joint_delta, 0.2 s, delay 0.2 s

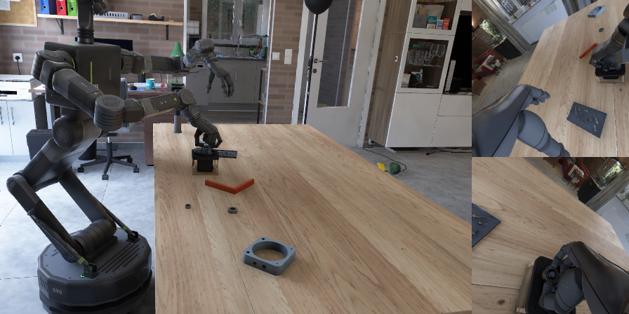R joints 70 14 -76 85 36 -75 59, 557 29 85, -1 0 -100, 98 20 -1, 16, tips 17 26 106, 17 68 107, 7 45 63, -10 43 56, -22 42 51. L joints 78 65 -54 111 77 -78 23, 489 285 275, 0 -1 -100, -94 34 0, 96, tips 15 12 123, 21 -106 124, 4 -106 125, -13 -107 122, -28 -104 102. Torso joints 265. Base. Camera 1132 -1343 536, -30 90 -31, 94 33 5

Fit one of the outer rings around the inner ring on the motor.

R502500502502501498500485t500506498i501494497m500499500r500500500l500500500
